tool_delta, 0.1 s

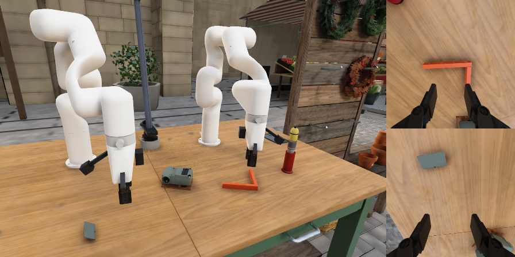R -185 376 524, 0 100 0, -26 0 97, 70. L 233 371 736, 0 100 -1, -13 -1 -99, 50. Camera 480, 1 33 94, 100 -3 0

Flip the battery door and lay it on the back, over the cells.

R548480514500500491499 L500500500500500500500
